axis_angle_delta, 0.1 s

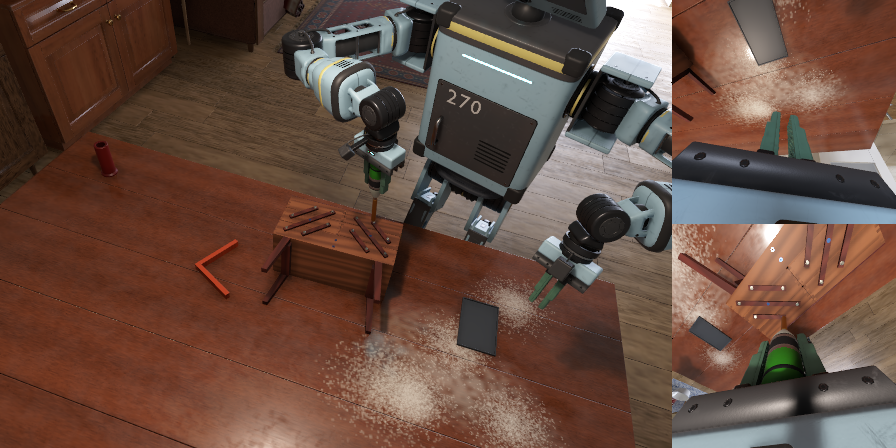R 389 -99 297, -11 5 -99, -16 -99 -3, 37. L 406 328 252, 34 -5 -94, 17 98 1, 12. Base. Camera 1143 270 1019, -59 -36 -73, -60 79 9

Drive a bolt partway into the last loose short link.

right position: -0.8 0.4 0.7; rotation: -0.04 -0.22 0.97 18.6; gripper: 0.0
left position: 0.0 0.0 0.0; rotation: -0.40 -0.87 0.29 0.1
base: 0.0 0.0 0.0
